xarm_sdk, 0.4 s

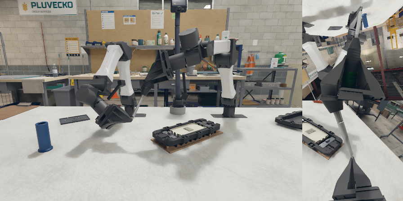R 445 -238 111, 51 72 -46, 84 -33 42, 2. L 401 -165 247, -16 -95 -28, 86 -27 43, 35. Camera 1019 -143 312, -97 -3 -22, -3 100 0
right.set_servo_cartesian([445.4, -238.5, 110.6, 137.4, -51.1, 104.4])
right.set_gripper_position(20)
left.set_servo_cartesian([401.5, -165.0, 247.2, 122.7, 59.3, 19.5])
left.set_gripper_position(401)

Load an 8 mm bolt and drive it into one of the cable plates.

right.set_servo_cartesian([445.5, -237.6, 113.7, 136.8, -50.7, 104.9])
right.set_gripper_position(0)
left.set_servo_cartesian([401.3, -165.2, 247.2, 122.6, 59.3, 19.4])
left.set_gripper_position(288)
